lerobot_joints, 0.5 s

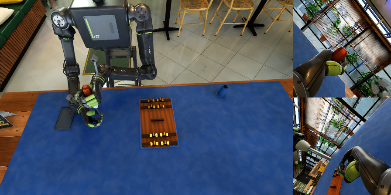R joints 15 12 -20 85 104 -31 7, 538 -6 123, 7 99 7, 100 -7 -1, 0, tips 18 39 106, 20 52 108, 6 45 64, -10 42 57, -22 42 52. L joints 37 7 -50 108 -41 -56 144, 564 -56 335, 68 -73 10, -72 -68 -14, 0, tips 35 -64 102, 20 -37 68, 6 -36 68, -9 -32 64, -22 -30 62. Torso joints 390. Base. Camera 860 225 824, -53 0 -85, 4 100 -2
{"right_j1.pos": 14.8, "right_j2.pos": 11.8, "right_j3.pos": -19.9, "right_j4.pos": 84.5, "right_j5.pos": 104.0, "right_j6.pos": -30.5, "right_j7.pos": 6.7, "right_grip.pos": 0, "right_thumb_x.pos": 18.1, "right_thumb_y.pos": 39.5, "right_thumb_z.pos": 106.4, "right_index_x.pos": 19.5, "right_index_y.pos": 51.8, "right_index_z.pos": 108.1, "right_middle_x.pos": 6.3, "right_middle_y.pos": 44.6, "right_middle_z.pos": 63.9, "right_ring_x.pos": -10.5, "right_ring_y.pos": 42.3, "right_ring_z.pos": 57.0, "right_little_x.pos": -21.8, "right_little_y.pos": 41.8, "right_little_z.pos": 51.8, "left_j1.pos": 36.6, "left_j2.pos": 6.7, "left_j3.pos": -50.3, "left_j4.pos": 108.1, "left_j5.pos": -40.8, "left_j6.pos": -55.5, "left_j7.pos": 143.7, "left_grip.pos": 0, "left_thumb_x.pos": 35.1, "left_thumb_y.pos": -64.0, "left_thumb_z.pos": 102.3, "left_index_x.pos": 19.8, "left_index_y.pos": -37.5, "left_index_z.pos": 68.0, "left_middle_x.pos": 5.5, "left_middle_y.pos": -36.1, "left_middle_z.pos": 68.0, "left_ring_x.pos": -9.2, "left_ring_y.pos": -32.0, "left_ring_z.pos": 63.8, "left_little_x.pos": -21.7, "left_little_y.pos": -30.4, "left_little_z.pos": 61.6, "t1.pos": 390.4, "forward.pos": 0.0, "left.pos": 0.0, "turn_left.pos": 0.0}

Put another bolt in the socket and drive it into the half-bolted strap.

{"right_j1.pos": 14.8, "right_j2.pos": 11.7, "right_j3.pos": -19.8, "right_j4.pos": 84.5, "right_j5.pos": 104.0, "right_j6.pos": -30.6, "right_j7.pos": 6.6, "right_grip.pos": 0, "right_thumb_x.pos": 18.9, "right_thumb_y.pos": 43.7, "right_thumb_z.pos": 104.1, "right_index_x.pos": 20.1, "right_index_y.pos": 48.0, "right_index_z.pos": 106.0, "right_middle_x.pos": 6.3, "right_middle_y.pos": 44.1, "right_middle_z.pos": 64.2, "right_ring_x.pos": -10.6, "right_ring_y.pos": 42.4, "right_ring_z.pos": 56.9, "right_little_x.pos": -21.4, "right_little_y.pos": 41.7, "right_little_z.pos": 52.0, "left_j1.pos": 34.7, "left_j2.pos": 6.8, "left_j3.pos": -50.9, "left_j4.pos": 106.4, "left_j5.pos": -43.5, "left_j6.pos": -54.3, "left_j7.pos": 146.2, "left_grip.pos": 0, "left_thumb_x.pos": 34.6, "left_thumb_y.pos": -65.7, "left_thumb_z.pos": 101.5, "left_index_x.pos": 21.8, "left_index_y.pos": -46.5, "left_index_z.pos": 58.0, "left_middle_x.pos": 5.0, "left_middle_y.pos": -46.1, "left_middle_z.pos": 58.9, "left_ring_x.pos": -11.1, "left_ring_y.pos": -43.0, "left_ring_z.pos": 52.8, "left_little_x.pos": -21.9, "left_little_y.pos": -41.2, "left_little_z.pos": 47.5, "t1.pos": 390.7, "forward.pos": 0.0, "left.pos": 0.1, "turn_left.pos": 0.0}
